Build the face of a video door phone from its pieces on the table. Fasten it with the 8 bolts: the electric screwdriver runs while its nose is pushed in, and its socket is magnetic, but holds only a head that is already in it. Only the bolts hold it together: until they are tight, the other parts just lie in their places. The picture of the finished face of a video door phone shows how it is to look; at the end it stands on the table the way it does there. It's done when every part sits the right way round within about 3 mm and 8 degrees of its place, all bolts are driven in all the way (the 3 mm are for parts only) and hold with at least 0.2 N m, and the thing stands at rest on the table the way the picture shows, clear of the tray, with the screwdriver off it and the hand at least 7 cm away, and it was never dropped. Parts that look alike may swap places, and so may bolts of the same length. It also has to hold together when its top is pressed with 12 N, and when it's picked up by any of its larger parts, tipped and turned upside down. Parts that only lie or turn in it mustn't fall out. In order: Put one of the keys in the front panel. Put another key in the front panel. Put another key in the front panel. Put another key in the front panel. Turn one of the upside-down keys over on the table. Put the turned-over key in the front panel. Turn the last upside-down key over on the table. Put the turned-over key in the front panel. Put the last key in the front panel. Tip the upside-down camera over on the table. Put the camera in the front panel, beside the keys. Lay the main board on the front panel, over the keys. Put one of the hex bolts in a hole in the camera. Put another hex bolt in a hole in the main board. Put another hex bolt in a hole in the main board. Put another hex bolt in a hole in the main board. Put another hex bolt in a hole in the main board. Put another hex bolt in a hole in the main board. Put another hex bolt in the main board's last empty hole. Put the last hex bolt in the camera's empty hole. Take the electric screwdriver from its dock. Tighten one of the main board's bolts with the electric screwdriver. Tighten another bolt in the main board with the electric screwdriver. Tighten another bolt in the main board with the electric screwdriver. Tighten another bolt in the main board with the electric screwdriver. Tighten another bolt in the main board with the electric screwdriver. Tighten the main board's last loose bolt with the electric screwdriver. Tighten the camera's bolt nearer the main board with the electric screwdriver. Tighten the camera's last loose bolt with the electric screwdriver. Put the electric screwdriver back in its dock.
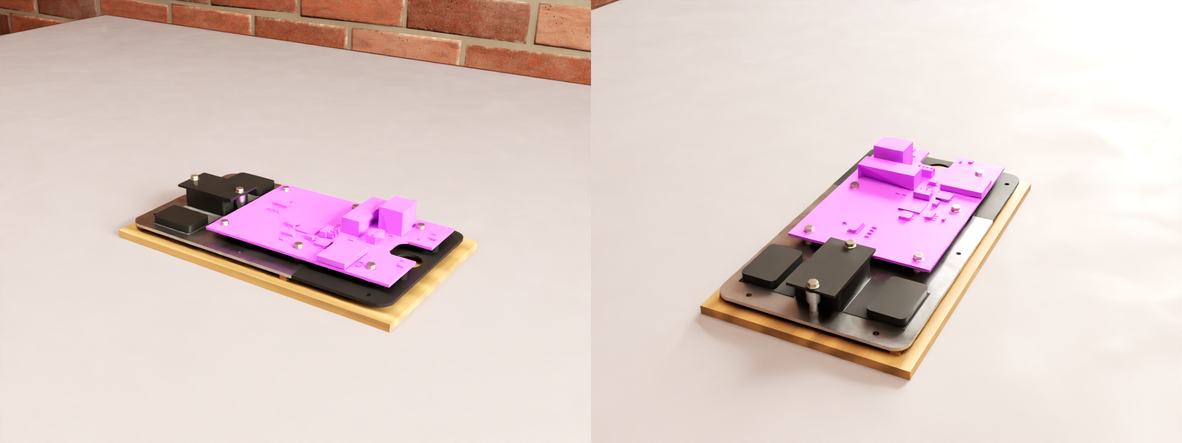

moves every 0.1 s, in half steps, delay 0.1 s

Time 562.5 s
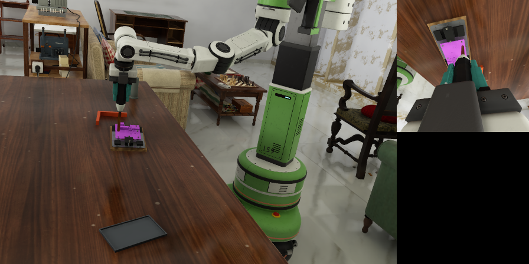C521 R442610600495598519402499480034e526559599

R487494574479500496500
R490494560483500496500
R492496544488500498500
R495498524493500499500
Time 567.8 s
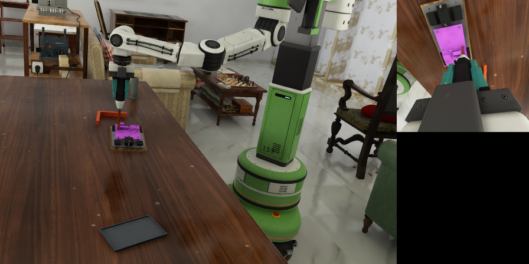C521 R438614620500600501402500481034e519559606

R499508498
R499510498
hold
hold
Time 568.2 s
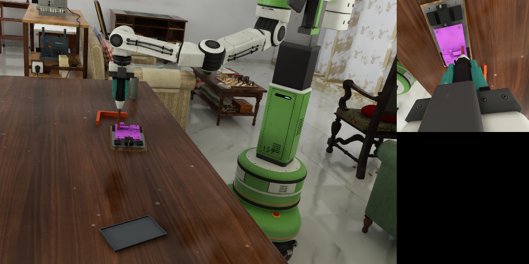C521 R438615620500600501402500481034e519559606

hold
hold
R499512498
hold
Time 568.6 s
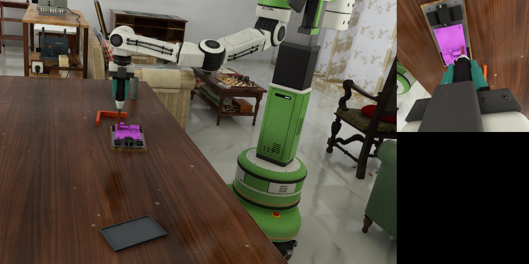C521 R438615620500600501402500481034e519559606

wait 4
R499514498
hold
hold
R500516500
hold
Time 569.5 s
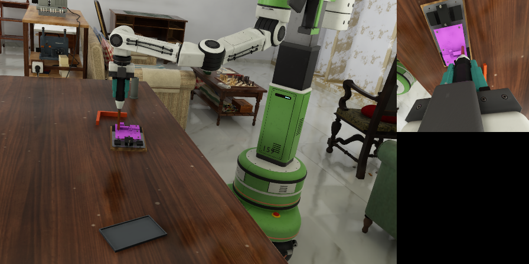C521 R438615620500600501402501481034e519559606

R500498500500500500500
hold
hold
R500504500499500503500
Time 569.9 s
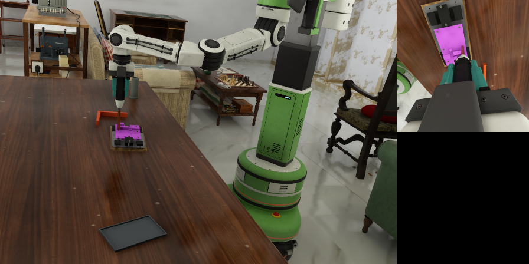C521 R438614620501600501402501481034e518559606

hold
hold
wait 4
R499504498
hold
